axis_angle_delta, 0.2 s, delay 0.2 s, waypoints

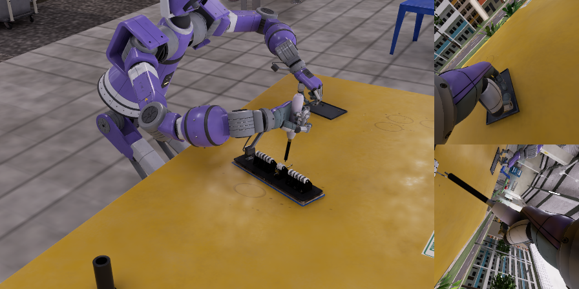R 731 -216 203, 92 34 -18, -32 94 10, 0, tips 35 64 102, 20 40 65, 5 39 65, -10 38 58. L 508 260 21, 9 4 -100, -98 18 -8, 2, tips 18 -35 107, 19 -59 108, 7 -43 74, -10 -40 66. Base. Camera 1275 -1522 905, -49 73 -48, 84 54 -3

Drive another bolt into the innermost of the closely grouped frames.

right position: 0.7 -4.5 0.2; rotation: -0.18 -0.98 0.06 10.8; thumb: 0.0 0.1 0.0; index: 0.0 0.6 -0.8; middle: 0.1 0.8 -0.6; ring: -0.1 0.6 -0.5
left position: 1.5 6.1 0.1; rotation: -0.11 0.11 0.99 30.5; gripper: 0.0; thumb: 0.0 0.0 0.0; index: 0.0 0.0 0.0; middle: 0.0 0.0 0.0; ring: 0.0 0.0 0.0
base: 0.0 0.0 0.0
